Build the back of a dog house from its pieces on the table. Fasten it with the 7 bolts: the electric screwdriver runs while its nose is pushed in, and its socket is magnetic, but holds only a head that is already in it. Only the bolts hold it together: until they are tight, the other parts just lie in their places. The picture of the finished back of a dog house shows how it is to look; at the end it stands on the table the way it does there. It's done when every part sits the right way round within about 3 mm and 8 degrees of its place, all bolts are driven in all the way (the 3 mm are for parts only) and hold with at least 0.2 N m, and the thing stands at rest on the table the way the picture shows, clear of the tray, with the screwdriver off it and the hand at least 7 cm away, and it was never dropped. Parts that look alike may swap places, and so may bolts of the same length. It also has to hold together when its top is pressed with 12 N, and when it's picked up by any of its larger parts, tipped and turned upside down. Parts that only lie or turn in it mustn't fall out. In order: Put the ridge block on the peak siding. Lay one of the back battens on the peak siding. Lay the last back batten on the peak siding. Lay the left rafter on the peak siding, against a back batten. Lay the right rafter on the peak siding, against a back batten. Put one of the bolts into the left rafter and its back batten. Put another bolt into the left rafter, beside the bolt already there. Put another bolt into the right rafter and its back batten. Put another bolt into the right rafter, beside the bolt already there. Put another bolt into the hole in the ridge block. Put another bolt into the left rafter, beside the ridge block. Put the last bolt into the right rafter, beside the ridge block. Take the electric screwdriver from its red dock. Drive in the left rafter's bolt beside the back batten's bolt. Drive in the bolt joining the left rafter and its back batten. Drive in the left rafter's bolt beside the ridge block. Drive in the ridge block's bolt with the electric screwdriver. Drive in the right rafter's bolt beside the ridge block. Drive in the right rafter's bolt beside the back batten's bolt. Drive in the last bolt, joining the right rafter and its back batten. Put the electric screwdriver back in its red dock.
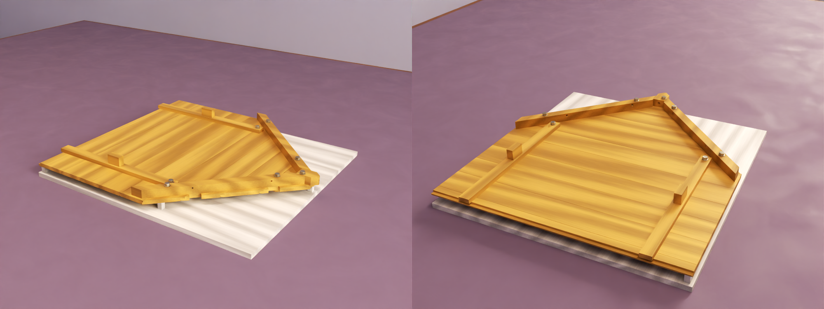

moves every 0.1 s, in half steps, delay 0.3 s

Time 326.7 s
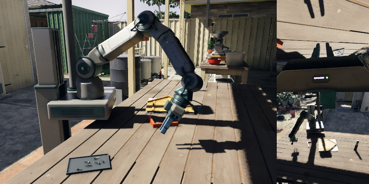C515 R519592450446584497495494400020e509487510

R410500452501494518500
R412498452503494518500
R410498450503496518500
R410498450501496516500e498520472
R410500452501494518500
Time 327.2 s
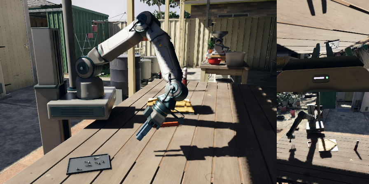C515 R495593437433575496501496400020e508489503

R414500454503494518500
R418504454503496516500
R427514457501496514500
R450530472501498510500
R473540484500498506500
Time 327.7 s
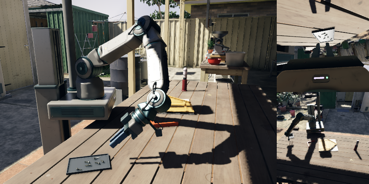C515 R472593425423563495506499400020e507494494

R489538493
R496528498
R500516500
hold
hold
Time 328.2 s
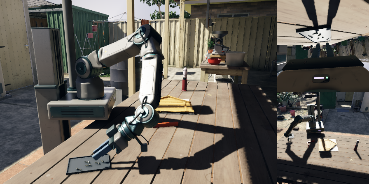C515 R460600418418557494508501400020e508504486

hold
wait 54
R500500500500500500494
R494504498
R484510497
R478514498
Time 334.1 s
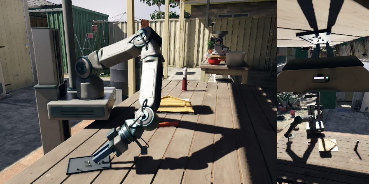C515 R460602418418557494508501400020e508505485

R478516498
R482516497
R488514499
R494510500
hold
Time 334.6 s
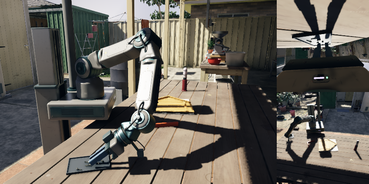C515 R456605417418557494508501400014e507507483

hold
R500500500500500500486
hold
hold
hold
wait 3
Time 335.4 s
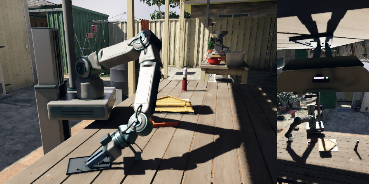C515 R454607417418557494508501400014e507509482

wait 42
R500498500
R500488500
R500472502
R507452512504498500500
R518442525510496499500
R536452548520490499500
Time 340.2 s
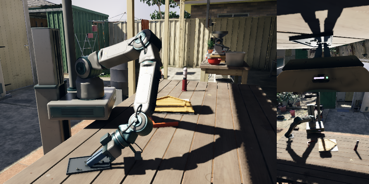C515 R454606417418557494508501400006e507508483

R549472567526484496500e499450544
R556488580530480496500
R560494586532480496500
R560498586534480496500
R562498584534478496500
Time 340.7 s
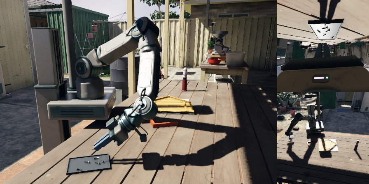C515 R461595426420559495516513402006e506494491

R562500586532478496500
R562500586532478494500
R560498586532478494500
R560496586532478494500
R560498586532478494500
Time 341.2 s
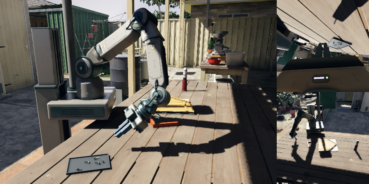C515 R479595449423564497536539415006e504485501

R560498586532476494500
R562498586531476492500
R560498586529476492500
R560500586529476492500e504496524
R562498586529476492500
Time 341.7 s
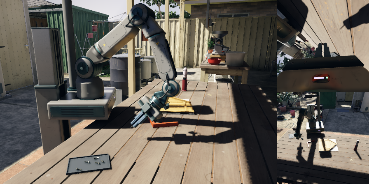C515 R496595472427569500555558440006e503479508

R562498586529476492500
R562498584529476492500
R562498584527476492500
R562496584527474490500
R562498586527474490500
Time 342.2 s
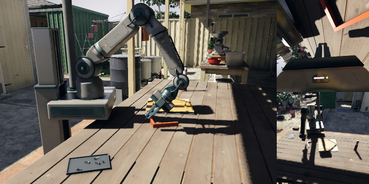C515 R513595496432574503570565471006e503478514

R562498586527474490500
R562500586527474490500
R560498586527474488500
R560498586527474488500
R563498588525474488500
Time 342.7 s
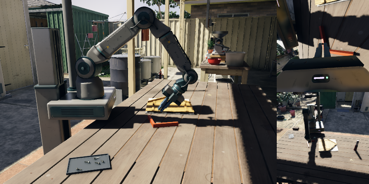C515 R531594519438578506578562506006e507480518

R563498588525474488500
R560498586525472488500e522530528
R560498584525472486500
R560498586525472486500
R560498586523472486500
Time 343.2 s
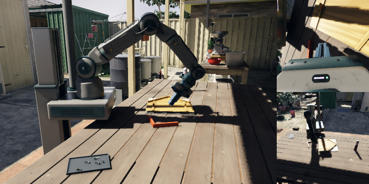C515 R548594543444582511578548539006e512487522

R562498586523472486500
R563498588523472486500
R562498586523472486500
R560498582523472486500
R556500578521474486500
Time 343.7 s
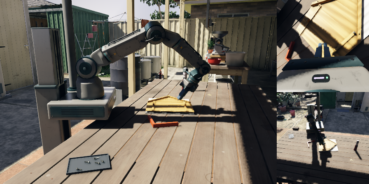C515 R564592567451586515568527568006e519498530

R545514565515480489500
R531528546511486491500
R518532523506492494500
R507528508
R500518502
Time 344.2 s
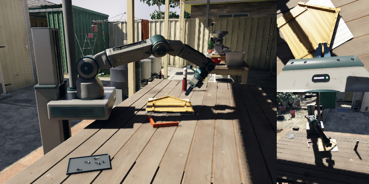C515 R579592589457588520551506586006e525515542

hold
hold
hold
hold
hold
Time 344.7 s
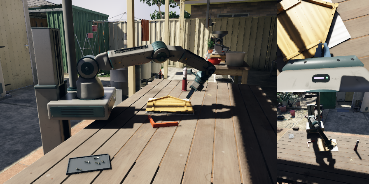C515 R581598592458589521548502588006e526521545

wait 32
R500502500
R500504500
R500506500
R500506500
R500506500
R500506500
R500506500
R500508500
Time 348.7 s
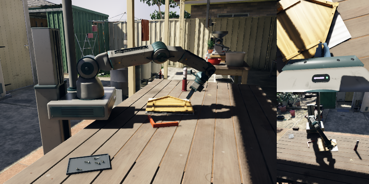C515 R581599592458589521548502587006e526522545

R500506500
R500506500
hold
R500500500502500500514
R500498500502500500507
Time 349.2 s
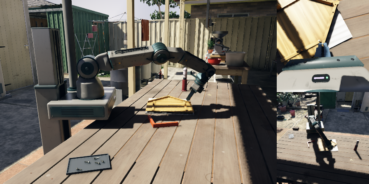C515 R581601592458589521548502588006e526523545

hold
hold
hold
hold
hold
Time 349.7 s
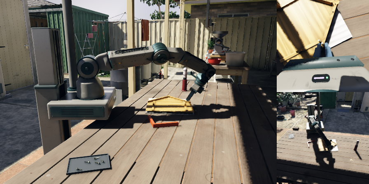C515 R582601592459588521548501588013e526524545

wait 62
R500500500500500500507
R500490500
R500478498
R491464489496504502500
R482456475494510506500
R467464454491520509500
R453484431485528513500
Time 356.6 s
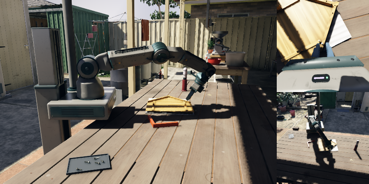C515 R582599592458588521548502588020e526522545

R442496420483532515500
R440500416481534517500
R440500414479536518500
R440500414479536518500
R440500414479534518500e473452466
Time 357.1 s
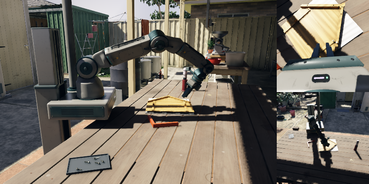C515 R572593578454587521564515575020e522505534

R440498416479534518500
R440498416479534516500
R439500412477534516500
R439500412477534518500
R440500414477534518500
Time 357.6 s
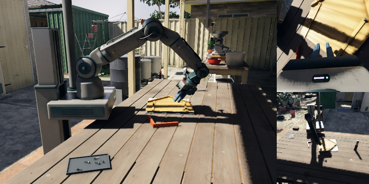C515 R555594554448583521580539546020e515491523

R440500414477534518500
R440500414477532518500
R440500416475532518500
R440500416475532518500
R440500416475532518500
